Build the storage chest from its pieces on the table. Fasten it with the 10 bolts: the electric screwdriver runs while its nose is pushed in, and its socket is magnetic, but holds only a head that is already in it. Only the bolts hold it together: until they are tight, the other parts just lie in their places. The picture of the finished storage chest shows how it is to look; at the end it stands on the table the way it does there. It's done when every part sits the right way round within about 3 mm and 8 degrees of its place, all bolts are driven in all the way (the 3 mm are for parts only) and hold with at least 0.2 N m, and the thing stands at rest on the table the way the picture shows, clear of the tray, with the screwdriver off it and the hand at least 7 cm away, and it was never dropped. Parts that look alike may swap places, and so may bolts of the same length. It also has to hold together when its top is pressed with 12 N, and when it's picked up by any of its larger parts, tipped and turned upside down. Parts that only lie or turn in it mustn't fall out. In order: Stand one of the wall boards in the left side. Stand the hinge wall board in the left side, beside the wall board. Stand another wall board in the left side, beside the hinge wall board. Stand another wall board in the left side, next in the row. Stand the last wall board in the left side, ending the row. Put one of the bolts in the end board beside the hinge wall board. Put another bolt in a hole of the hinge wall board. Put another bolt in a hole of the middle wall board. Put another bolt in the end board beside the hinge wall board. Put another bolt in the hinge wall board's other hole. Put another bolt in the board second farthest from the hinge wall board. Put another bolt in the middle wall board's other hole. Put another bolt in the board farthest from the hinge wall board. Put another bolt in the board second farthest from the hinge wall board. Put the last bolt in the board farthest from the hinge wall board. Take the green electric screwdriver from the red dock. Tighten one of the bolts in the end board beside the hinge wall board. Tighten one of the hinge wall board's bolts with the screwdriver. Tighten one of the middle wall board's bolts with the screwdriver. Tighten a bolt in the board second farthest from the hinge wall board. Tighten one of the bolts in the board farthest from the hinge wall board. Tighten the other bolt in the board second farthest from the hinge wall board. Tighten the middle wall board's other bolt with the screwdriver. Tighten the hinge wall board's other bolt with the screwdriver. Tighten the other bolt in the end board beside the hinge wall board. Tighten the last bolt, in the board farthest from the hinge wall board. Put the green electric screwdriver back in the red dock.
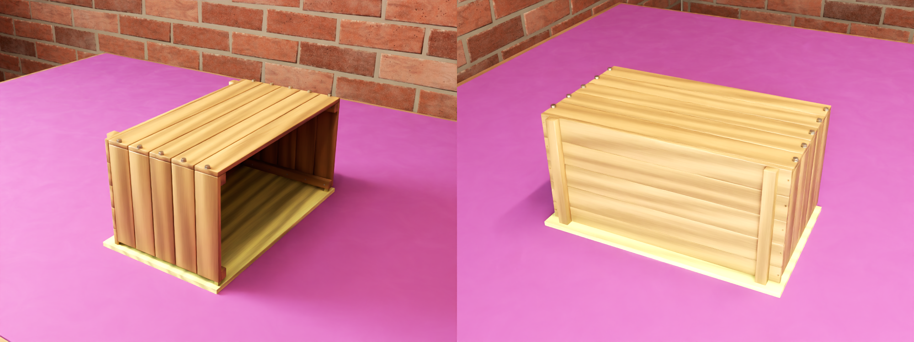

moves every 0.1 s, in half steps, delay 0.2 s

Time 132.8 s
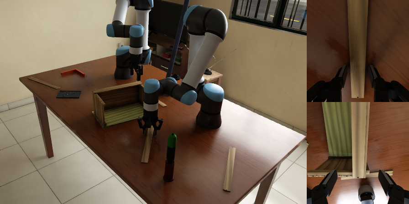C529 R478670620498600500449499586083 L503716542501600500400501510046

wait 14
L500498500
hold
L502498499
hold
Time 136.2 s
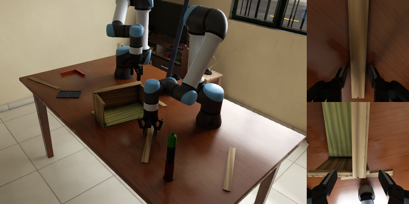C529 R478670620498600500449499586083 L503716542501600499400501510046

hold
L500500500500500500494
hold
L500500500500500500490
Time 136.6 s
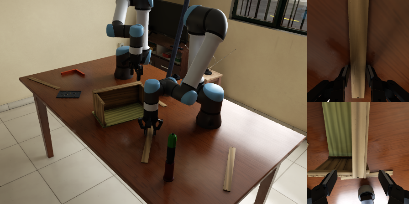C529 R478670620498600500449499586083 L503716542501600499400501510037

L500500500500500500490
L500500500500500500490
hold
hold
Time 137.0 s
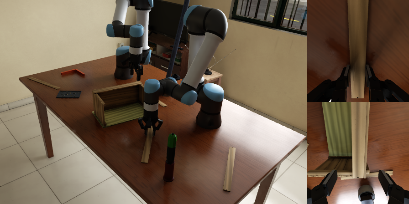C529 R478670620498600500449499586083 L503716542501600499400501510031

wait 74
R500496500 L499496498
R500488500 L497486499
R500476504500502500500 L498472501
R501466511500506500500 L498454501500502500500
R506468519500512500496 L497442504500504500500
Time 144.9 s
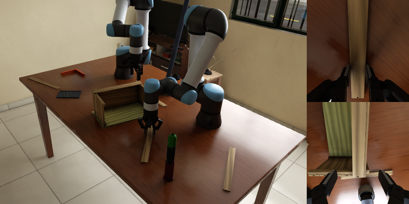C529 R478669620498600500449499586083 L503715542501600500400501510031

R512482534500524500500 L495434507500508500500
R518494554500536500491 L494428515502512499500
R523498567500546500500 L488418525502518499500
R526498572500552500493 L483412532502524499500
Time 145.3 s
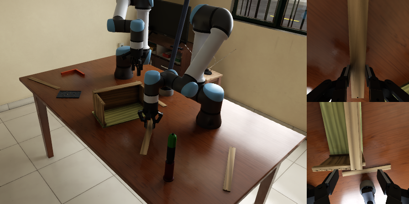C529 R479663625498600500458499591080 L502703543500600499401500513031

R527500574502552499500 L482408535501526497500
R528504576502552499493 L479406541502528499500
R528510576502554499500 L474410548502532499500
R525522571500554500496 L469426560502532499500
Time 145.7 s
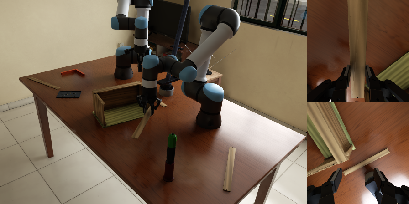C529 R485663642499600501499499600060 L499682551500600499405500532031

R520540557500552500500 L466450576502530499500
R517558543501552497500 L462470585502530499500
R515576535501554497500 L459484591502530499500
R511580528500552500500 L457492592502530499500
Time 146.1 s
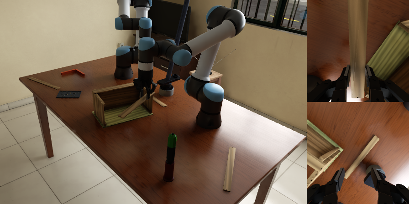C529 R490668655499600500534500594057 L493668563500600500414501550031

R509578525500550500500 L456498595501530502500
R506570519499542498503 L459502596503528501500
R504566516499534498500 L461504596503528501500
R503562510499522498494 L461502592503528501500
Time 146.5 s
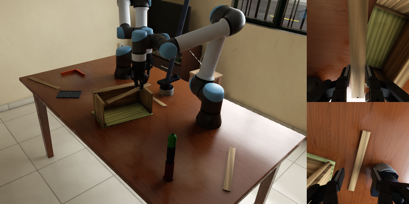C529 R493687662499600501571500570058 L483666585501600499429501571031

R502560508500512500500 L459500588503528501500
R500550504 L467508573503524501500
R499536503497500499500 L479524546501514502500
R498522501497500499500 L490534519501506502500
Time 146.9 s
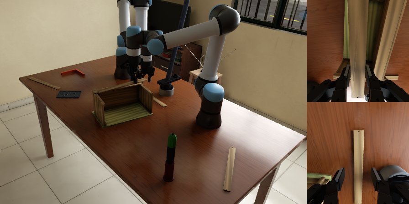C529 R493700665500600502581499559055 L475666605502600499445501584031

L496530505
R500502500 L499520498
L499508498501500502500
L500504500
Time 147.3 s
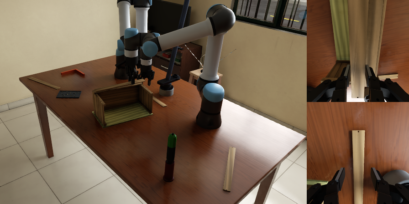C529 R493704665500600501581500559055 L473672609501600500449501586031

hold
hold
hold
hold
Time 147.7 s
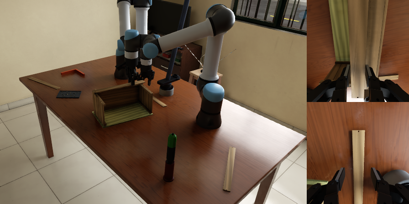C529 R493704665500600500581500559055 L473673609501600500449500586031

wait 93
L500502500
L498506501502500499500
L497510499
L499510498502500499500
L500508500
hold
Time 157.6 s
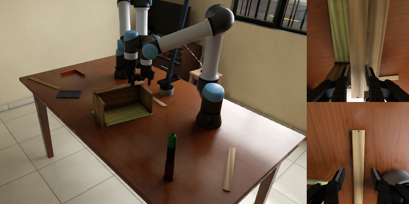C529 R493704665500600500581500559055 L473675608501600501449500586031

L500500500
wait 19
L500502500
L500506500
L500508500
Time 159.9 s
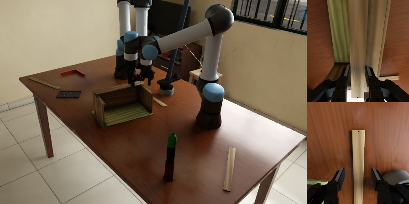C529 R493704665500600500581500559055 L473675608501600501449499586031

L500506500
L500506500
L500506500
L500504500
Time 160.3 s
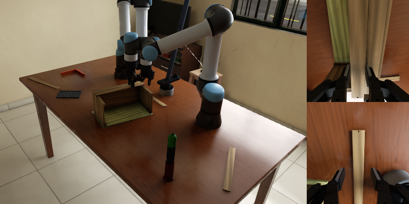C529 R493704665500600500581500559055 L473677608501600501449499586031

L500504500
L500504500
L500500500
hold
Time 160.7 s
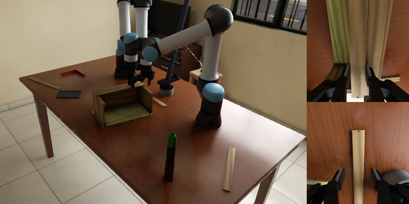C529 R493704665500600500581500559055 L473677608501600501449499586031

hold
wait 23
L502498499
hold
hold
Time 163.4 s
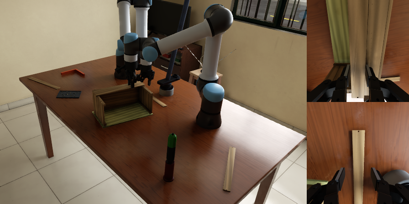C529 R493704665500600500581500559055 L473677608501600501449499586031

L500500500500498500500
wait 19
L500500500500498500515
hold
L500500500500500500509
L500500500500500500500
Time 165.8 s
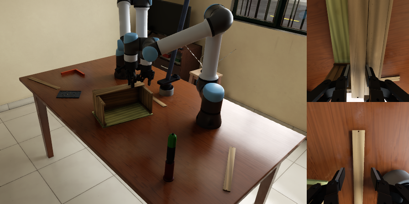C529 R493704665500600500581500559055 L473677608501600502449499586046

hold
hold
hold
hold
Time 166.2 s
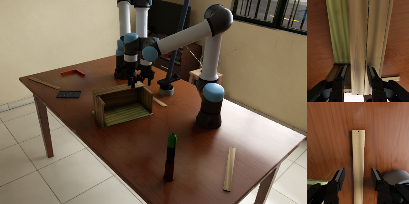C529 R493704665500600500581500559055 L473677608501600502449499586040

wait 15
L500500500500500500505
L500494500
L500486500500500500509
L491478496
L479476486500500500508
L459480475
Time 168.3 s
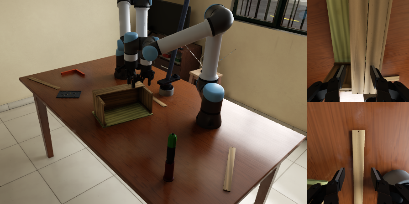C529 R493704665500600500581500559055 L473676608501600502449499586053

L435488465500500500509
L421494456
L417498452500500500508
L414500451
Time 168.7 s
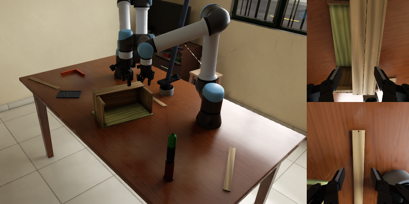C529 R493704665500600500581500559055 L462671602501600502449499586070

L417500452500500500505
L427500458
L441498466
L456498474
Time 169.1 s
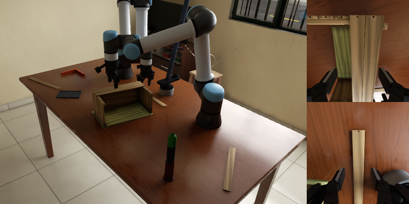C529 R493704665500600500581500559055 L445671593502600502449499586083

L470500482
L484500491
hold
L500500500
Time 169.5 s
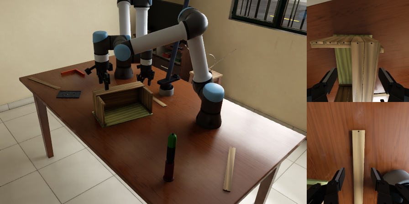C529 R493704665500600500581500559055 L435671586502600502449499586083

hold
hold
hold
hold
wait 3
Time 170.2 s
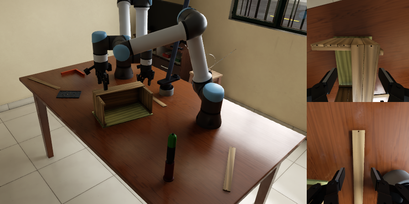C529 R493704665500600500581500559055 L435671586502600502449499586083

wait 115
R500502500500500500503
R500508500
R502516499500500500493
R503530501499500498500
R501540502497500499493
R500538500
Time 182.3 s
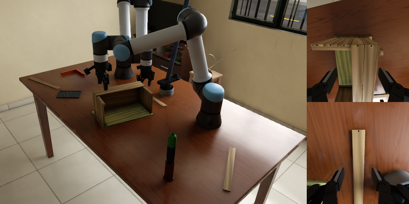C529 R493706665500600500581500559053 L435671586502600502449499586083

R501530502
R501522502
R500516500
R500510500
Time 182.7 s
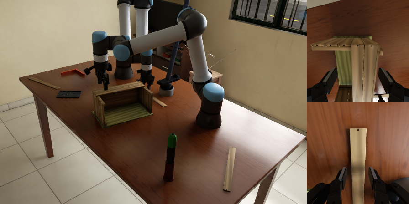C529 R494714665500600500581500559046 L435671586502600502449499586083

hold
hold
hold
hold
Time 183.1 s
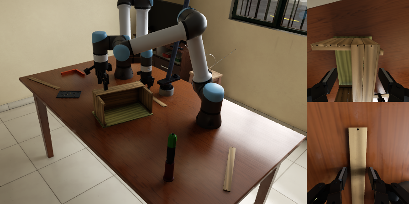C529 R494716665500600499581500559046 L435671586502600502449499586083

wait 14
R500500500500500500491
hold
hold
hold
R500500500500500500494
hold
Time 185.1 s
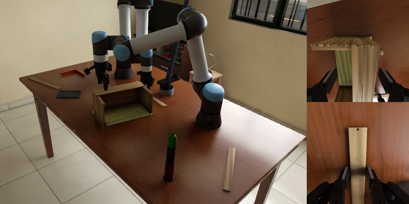C529 R494716665500600499581500559037 L435671586502600502449499586083

R500500500500500500490
R500500500500500500490
R500500500500500500490
hold
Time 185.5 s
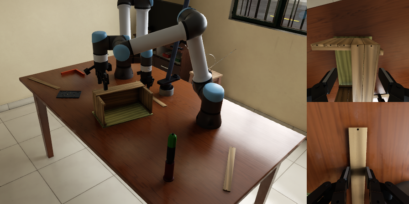C529 R494716665500600499581500559031 L435671586502600502449499586083

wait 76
R500494500 L500494500
R500484500 L498484501
R499472498500498500500 L502474499500498500500
R500456496 L511468494500492500500
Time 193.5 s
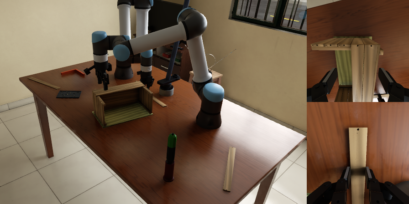C529 R494715665500600499581500559031 L435670586502600502449499586083

R498440492502494499500 L523472483500484500500
R495430487502488499500 L542490468500470500500
R488422479500480500500 L559508454500458500497
R483414468501472502500 L571514447500450500500
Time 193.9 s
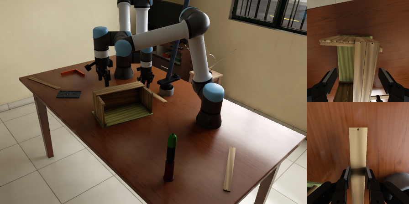C529 R493704664501600499578500562031 L438664584501600502441499581083

R479406461501466502500 L577518442499444498500
R476404456501462502500 L579518441499444498497
R473408451501460502500 L579518441499444498494
R467414440503458501500 L581514440499444498500
